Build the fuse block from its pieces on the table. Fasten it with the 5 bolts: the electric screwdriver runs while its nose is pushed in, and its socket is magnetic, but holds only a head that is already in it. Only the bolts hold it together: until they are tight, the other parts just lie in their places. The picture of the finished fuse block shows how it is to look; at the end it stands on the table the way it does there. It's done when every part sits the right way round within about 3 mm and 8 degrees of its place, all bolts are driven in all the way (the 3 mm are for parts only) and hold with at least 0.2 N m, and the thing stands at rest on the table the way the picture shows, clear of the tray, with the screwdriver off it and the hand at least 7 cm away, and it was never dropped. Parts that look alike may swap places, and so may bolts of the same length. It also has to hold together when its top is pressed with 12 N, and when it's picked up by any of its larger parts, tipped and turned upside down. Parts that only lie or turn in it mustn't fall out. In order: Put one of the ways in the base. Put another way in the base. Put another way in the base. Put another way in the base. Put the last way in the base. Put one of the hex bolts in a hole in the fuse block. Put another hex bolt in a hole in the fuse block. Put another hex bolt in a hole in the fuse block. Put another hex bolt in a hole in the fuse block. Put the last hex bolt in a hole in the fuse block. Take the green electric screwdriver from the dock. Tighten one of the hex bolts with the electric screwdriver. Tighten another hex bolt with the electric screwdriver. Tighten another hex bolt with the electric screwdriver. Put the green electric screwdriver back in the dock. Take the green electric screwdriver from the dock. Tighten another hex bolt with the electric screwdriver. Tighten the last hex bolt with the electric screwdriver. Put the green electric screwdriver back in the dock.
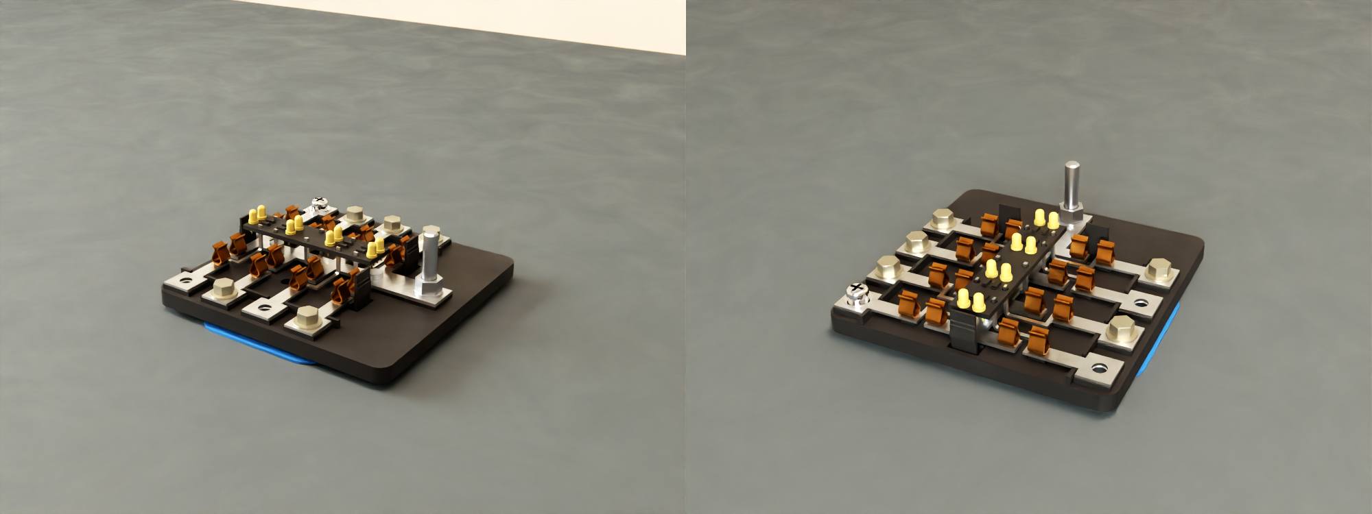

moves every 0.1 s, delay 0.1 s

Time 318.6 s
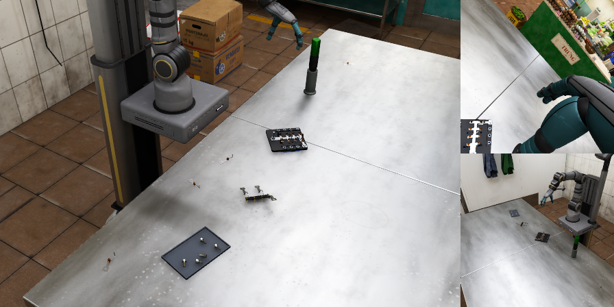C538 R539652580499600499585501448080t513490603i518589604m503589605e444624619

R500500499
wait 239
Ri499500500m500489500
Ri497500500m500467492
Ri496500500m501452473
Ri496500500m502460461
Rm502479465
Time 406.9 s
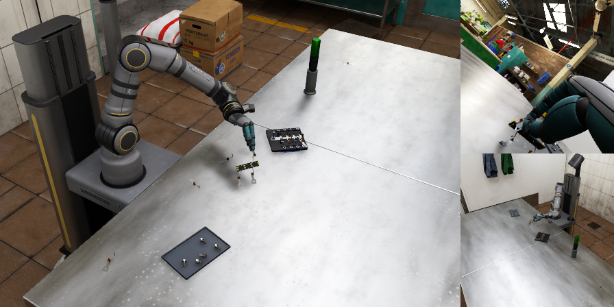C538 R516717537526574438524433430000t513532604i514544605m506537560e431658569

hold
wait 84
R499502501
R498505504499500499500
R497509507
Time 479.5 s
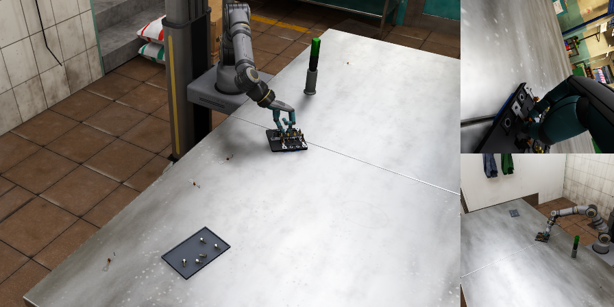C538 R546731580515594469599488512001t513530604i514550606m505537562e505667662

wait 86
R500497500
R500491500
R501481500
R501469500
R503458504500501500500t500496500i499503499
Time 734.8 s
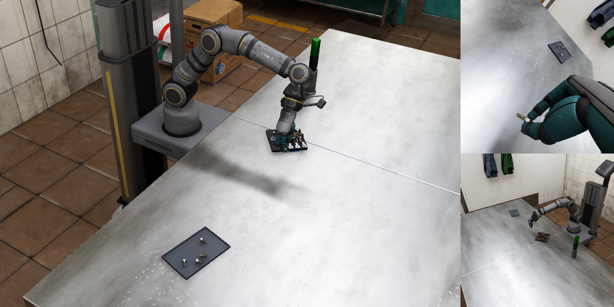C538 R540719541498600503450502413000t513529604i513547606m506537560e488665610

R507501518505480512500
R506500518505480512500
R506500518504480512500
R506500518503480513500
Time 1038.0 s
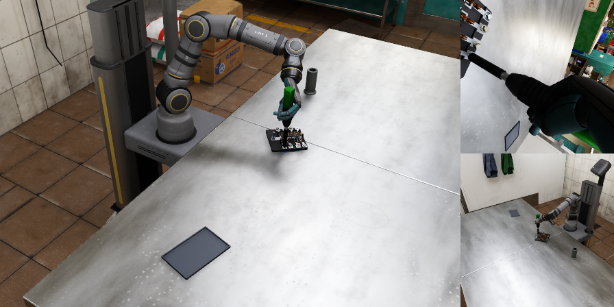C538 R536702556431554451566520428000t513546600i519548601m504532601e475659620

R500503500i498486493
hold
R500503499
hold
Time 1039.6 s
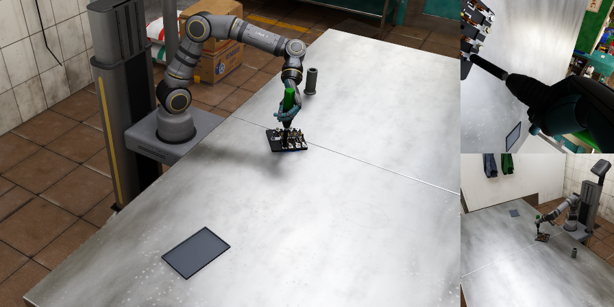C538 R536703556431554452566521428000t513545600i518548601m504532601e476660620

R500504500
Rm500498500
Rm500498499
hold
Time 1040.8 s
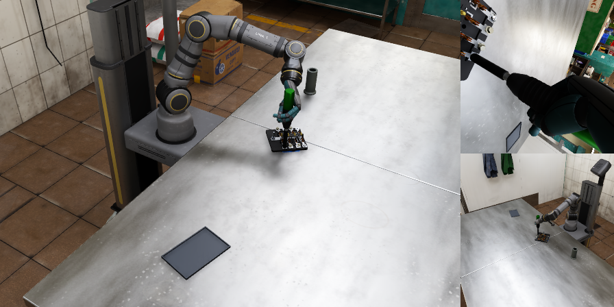C538 R536704556431554452566521428000t512545600i518547601m504531601e476660620

hold
hold
hold
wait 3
R501504500
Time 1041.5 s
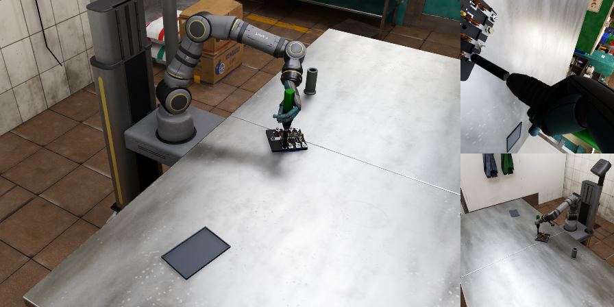C538 R536704556431554452566521428000t512546600i518547601m504531601e476660620

Rm500499500
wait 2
Rm500498499
hold
Rm499498498
R500502500m499497498
R500492500m500498499
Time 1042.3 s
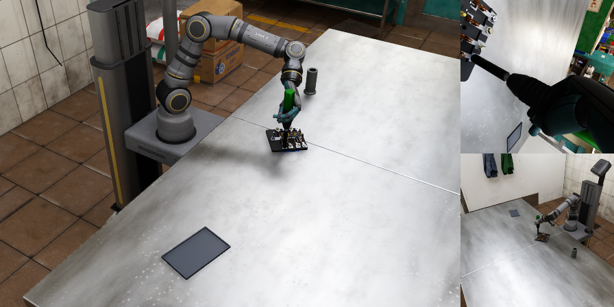C538 R536704556431554452566521428000t512546600i518547601m504531601e476660620

R501480500m500500501
R501479500m500499500
R501484500m500498499
R500493500
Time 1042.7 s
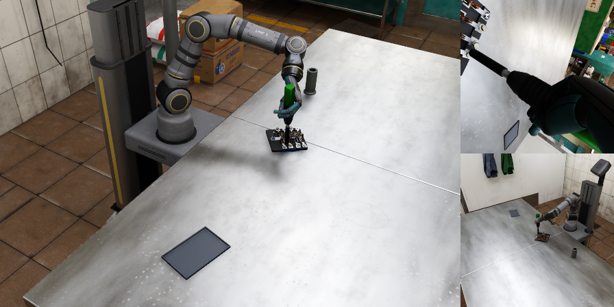C538 R536699556431553452566521428000t512546600i518547601m504531601e475659620

hold
Rm499497498
hold
hold
Rm500499500
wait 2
Rm500497499
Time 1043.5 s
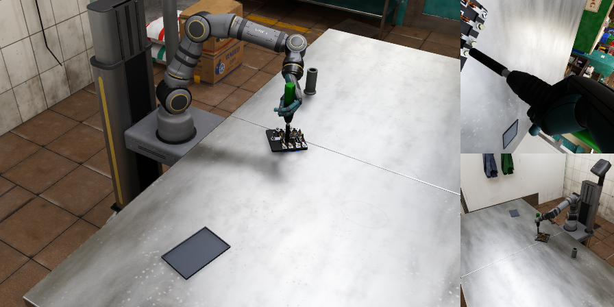C538 R536699556430553452566521428000t512547600i518547601m504531601e475659620

Rm499497498
hold
hold
Rm500499500
hold
hold
Rm499497498
Rt506519488
hold
Rm500499500
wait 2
Rm500497498
hold
Rm499497498
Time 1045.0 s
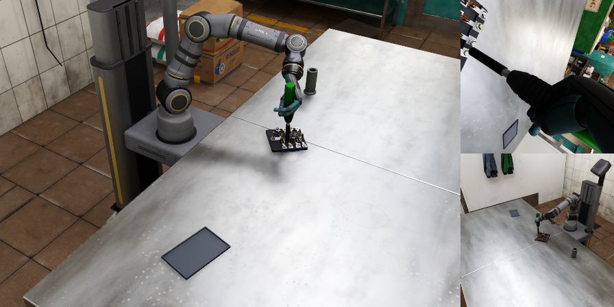C538 R536699556430553452566521428000t512547599i518546601m504531601e475659620

Rm499497498
hold
Rm500498499
Rm500499500
hold
Rm499497498
hold
hold
Rm500499500
hold
hold
Rm500497498
hold
Rm499497498
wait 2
Rm500498500
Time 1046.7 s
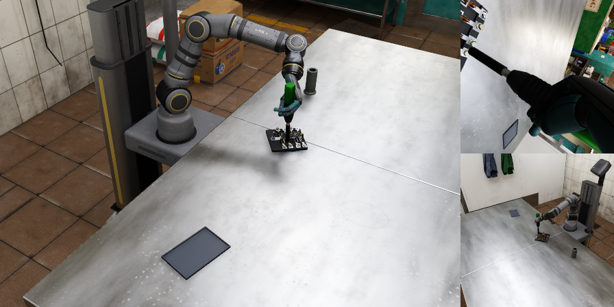C538 R536699556430553452566521428000t512547599i518546600m504530601e475659620

Rm500499500
hold
Rm499497498
hold
hold
Rm500498499
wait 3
Ri499489495m499497498
hold
hold
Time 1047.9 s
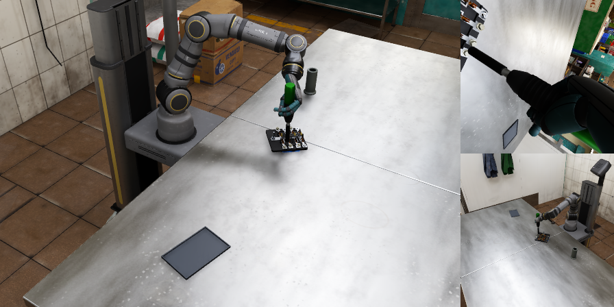C538 R536699556430553452566521428000t513547599i519546600m504530600e475659620

Ri498488494m500498499
hold
R499499500501501499500
R499500500501503498500t504518489i495489494m499497498
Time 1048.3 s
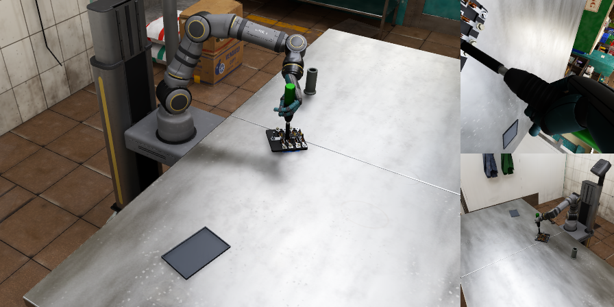C538 R536699556430553452566521428000t514548599i523544599m504530601e475659620

R497500499501505496500
R496501499501508494500
R494502499502510492500m500498499
R494502499503512491500m500499500
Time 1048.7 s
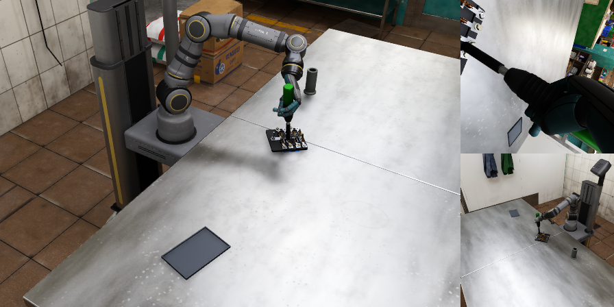C538 R535699556430558458562519424000t514548599i521545599m504530600e476660620

R494503499503511491500
R495502499502510492500m499497498
R496504500501507494500
R497505500501505496500
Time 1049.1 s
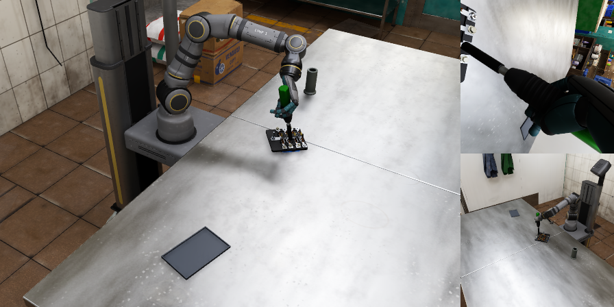C538 R533701556431565467554516417000t514548599i521545599m504530600e476660619

R499506500m500498499
hold
Rt503518489
Rm499497498
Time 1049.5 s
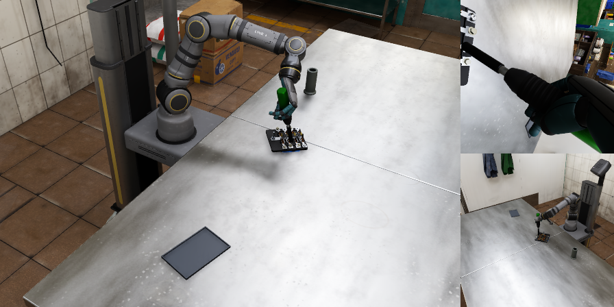C538 R533702557431566469552515416000t514548599i521544599m504530601e476660619

Rm499496497
Ri496489495
Rm500498499
Ri495489495
hold
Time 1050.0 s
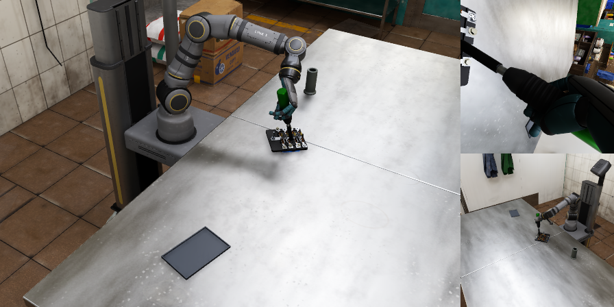C538 R533703557431566469552515416000t514548599i523543599m504530600e476660619

Ri494489495m499497498
Rm499496497
Ri495489495m499497498
Ri498490496m500499500
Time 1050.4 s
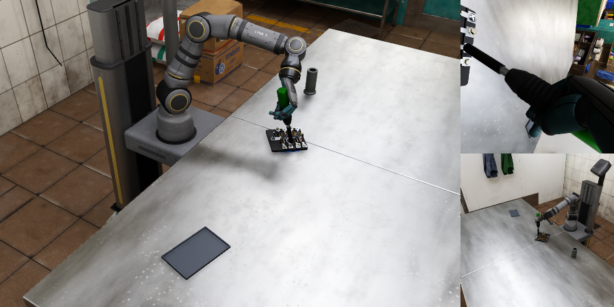C538 R533702557431566469552515416000t513548599i519544600m504529599e476660619

Rt505518489i498491496
Ri498490495
Ri498490495m500498498
Ri498491496m499497498
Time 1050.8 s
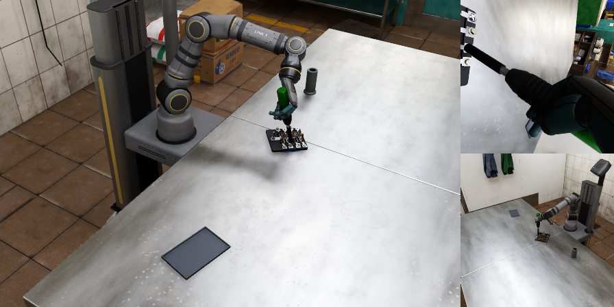C538 R533702557431566469552515416000t513548599i520544600m504530600e476660619

Ri497490495
Ri498490496
Ri499491496m500499500
Ri497490495
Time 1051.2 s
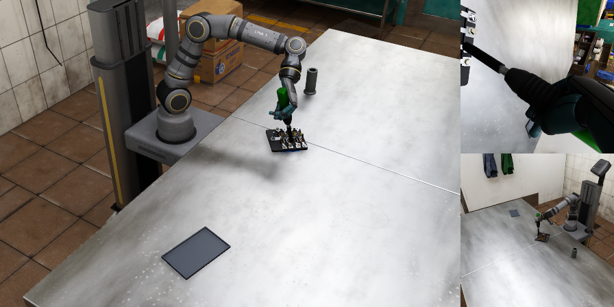C538 R533702557431566469552515416000t513548599i520544600m504529600e476660619

Rm500499500
Rm500498498
Rt506517490i500492497m499498498
hold
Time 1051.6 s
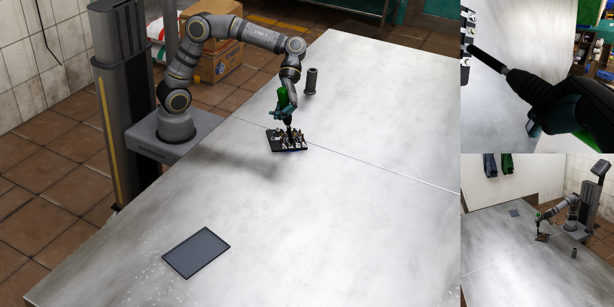C538 R533702557431566469552515416000t511549598i517545600m504528599e476660619

hold
Ri498490495m500500501
Ri498490495
Rm500500501
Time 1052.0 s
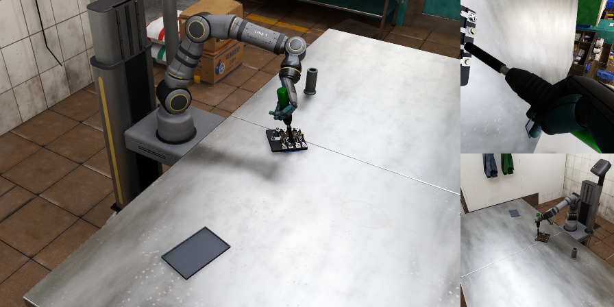C538 R533702557431566469552515416000t512549598i518545600m504529600e476660619

Ri499491496m500499500
Ri499491496m500499499
hold
Rm500498498
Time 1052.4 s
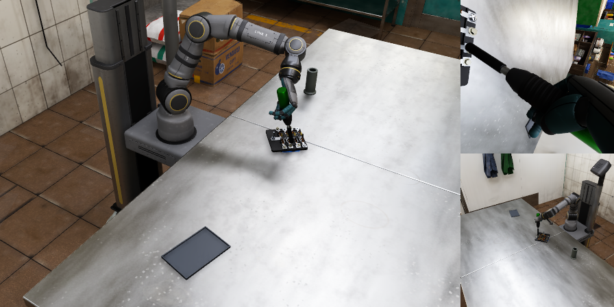C538 R533702557431566469552515416000t512549598i518545600m504529600e476660619

hold
Ri498490495
hold
Rm499498499
Ri500491496
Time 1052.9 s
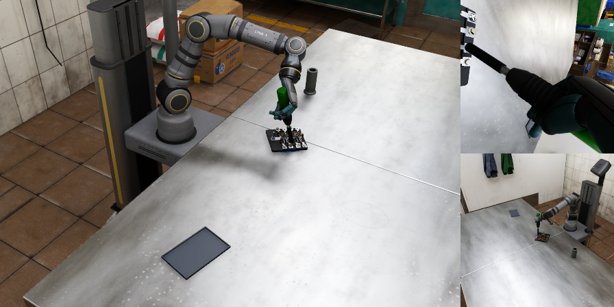C538 R533702557431566469552515416000t512549598i517545600m504528599e476660619

hold
Rm500500501
Ri498490495m500500501
Rt504516490
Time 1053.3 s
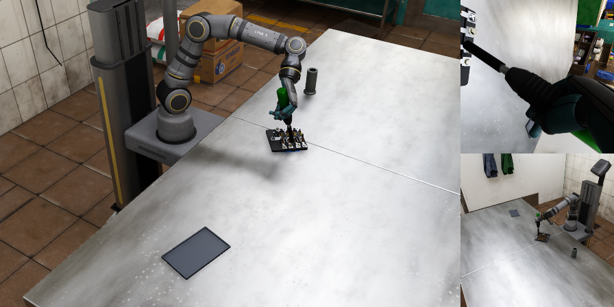C538 R533702557431566469552515416000t513549598i519544600m504529600e476660619

Rm500498499
hold
hold
Rt504516491m499497498
hold
hold
Rt504516490m500499499
hold
hold
Rm500498499
hold
hold
Rm499497498
hold
hold
Rm500499500
hold
hold
Rm499497498
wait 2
R500499499500500500500m500499499
R500499499499500501500m500499500
R500499498498500502500
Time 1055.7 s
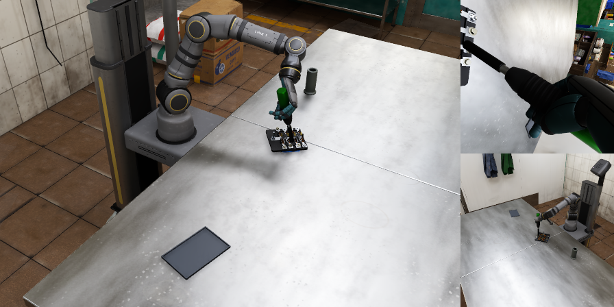C538 R533702557431566469552515416000t513549598i519544600m504529599e476660619

R500498498496500503500m500498499
R501498498496500503500t504515491
R501498498496501503500m499497498
R501499498497501503500m499497497
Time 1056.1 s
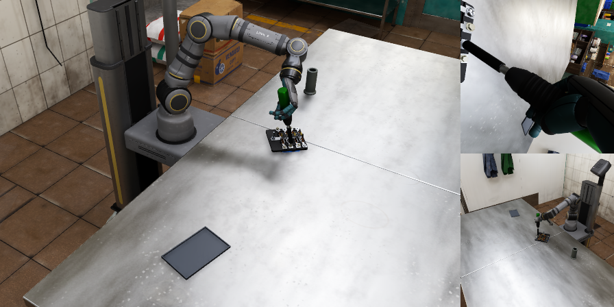C538 R533702556429562467552514416000t513549598i519544599m504529599e477660620

Rm499497498
Rm500499499
Rm500499500
hold
Rt504516491m500498499
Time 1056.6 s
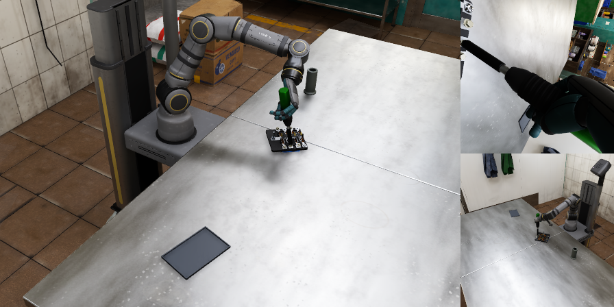C538 R533702556427559466551513415000t513549598i519544600m504529599e479661621

hold
Rm499497498
hold
Rt504516490
Rm500499499
Rm500499500
hold
Rm500498499
Ri498491496m499497498
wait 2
Ri497490496m500498499
Rm500499500
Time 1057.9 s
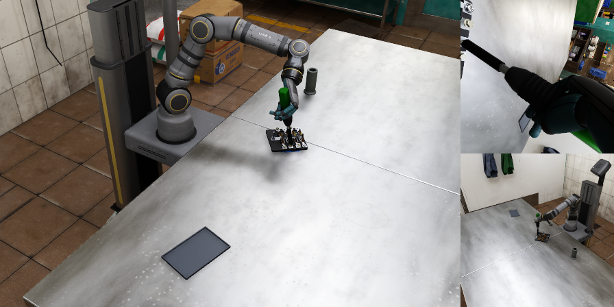C538 R533702556427559466551513415000t513549598i520544600m504529599e479661621

Ri498491496m500499499
Rt505515491i500492497m500498499
hold
Ri499491496
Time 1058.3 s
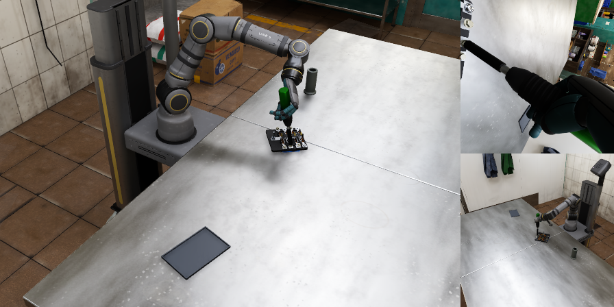C538 R533702556427559466551513415000t512550598i519545600m504528599e479661621

Ri498490495m499497498
hold
hold
Ri499491496m500499499
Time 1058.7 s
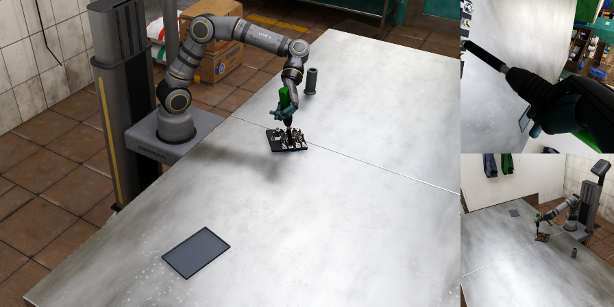C538 R533702556427559466551513415000t512550598i518544600m504528599e479661621

Rm500499500
hold
Rm500498499
hold
hold
Rm499497498
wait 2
Rm500499500
hold
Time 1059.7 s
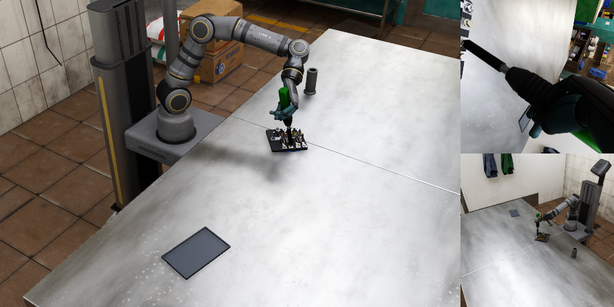C538 R533702556427559466551513415000t512550598i519544600m504528599e479661621

R499499498
R498498498m499498499
Rm499497498
Rm499498498
Rm500499500
R500499499
hold
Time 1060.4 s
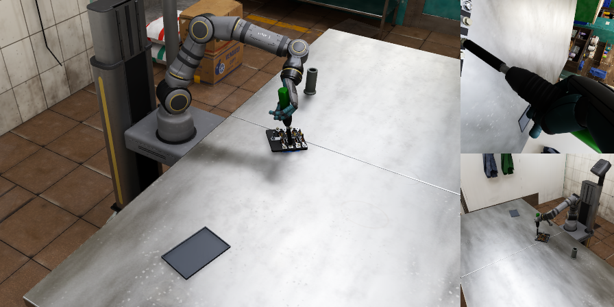C538 R533702555427559466551513415000t512550598i519544600m504529600e478661620

Rm500498499
Rt504515492m499497498
hold
hold
Rt504515491m500499499
hold
hold
Rm500498499
hold
hold
Rm499497498
hold
hold
Rm500499500
hold
hold
Rm499498499
Rm499497498
Rm499498498
Rm500499500
hold
hold
Rm500498499
Rt504514492m499497498
hold
hold
Rm500499499
hold
hold
Rm500498499
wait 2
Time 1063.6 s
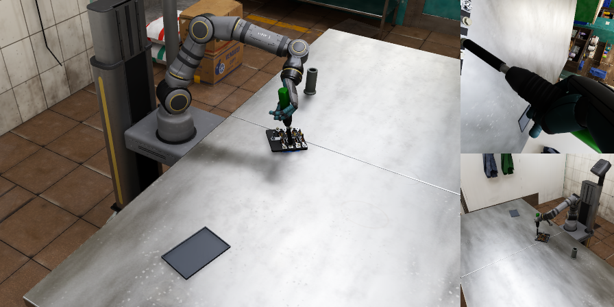C538 R533702555427560466551513415000t512550598i519544600m504528599e478661620

R500500499
R500501499m499497498
R500503500
R500504500
R500505500m500499500
R501506499i498490496
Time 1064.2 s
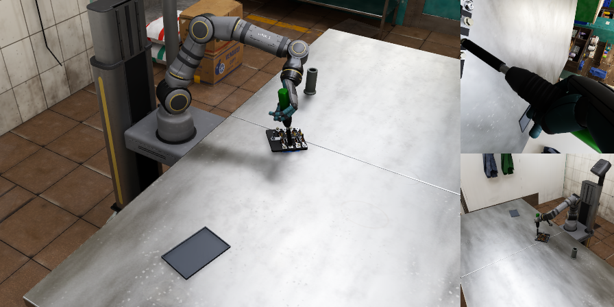C538 R533703555427560466551513415000t512550598i519544600m504528599e479661620

hold
R500503500i499491496m499498499
R500503500m499498498
hold
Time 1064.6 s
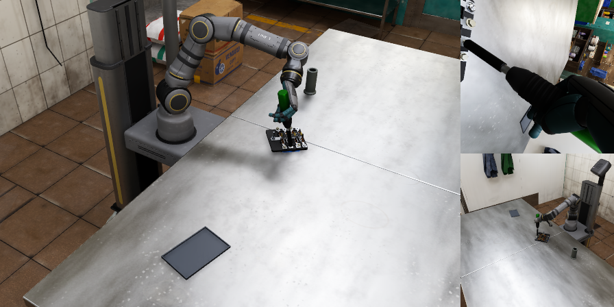C538 R533704555428560466551513415000t512550598i518544600m504528599e479661620

R501503499i499491495m500499500
Ri498490495m500501501
R501503500m500500501
R501503500m500499499
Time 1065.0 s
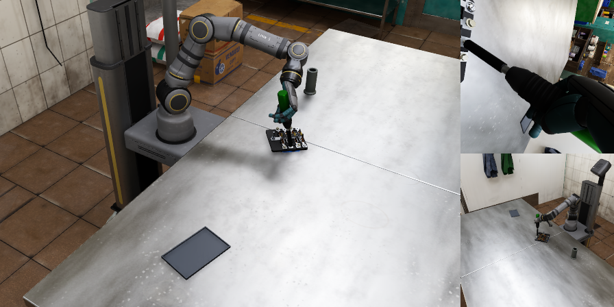C538 R533704555428560466551513415000t512550598i518544600m504528599e479661620

Ri499491496
R503502500499500503500i500492496
R506501501499500505500m500499499
R510501503498500508500
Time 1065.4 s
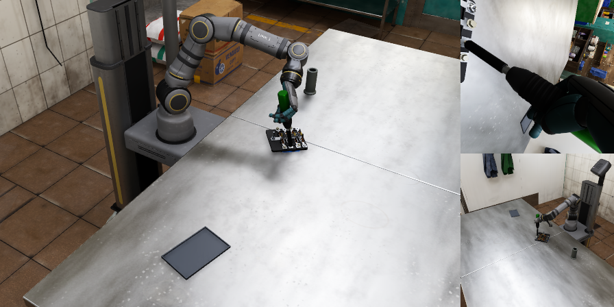C538 R533704555427559466551513415000t512550598i518544599m504528599e480662621

R514500504497500511500i499491496
R516501505497500513500m499498499
R516501504497500513500
R513503504498500511500i497490495
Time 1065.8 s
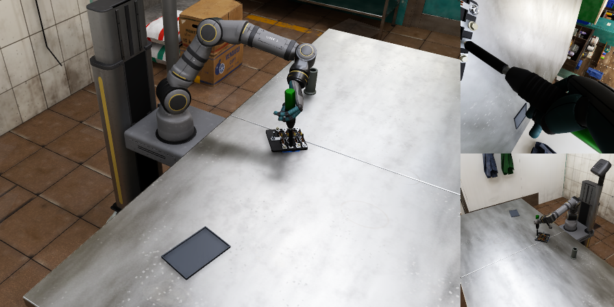C538 R537703556422550464549515414000t513550598i520544599m504528598e485665622

R510504503498500508500m500500501
Ri498491496
R503504500i501494498
R501503499m499500500
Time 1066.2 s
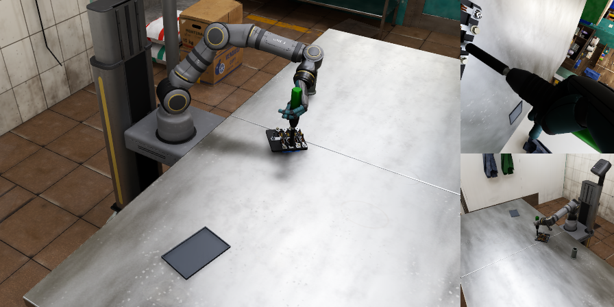C538 R540702558418544463548517414000t511550597i516543599m504527599e490669623

Rm500499500
Ri499493497m500499500
Rm500501501
Rm500499499
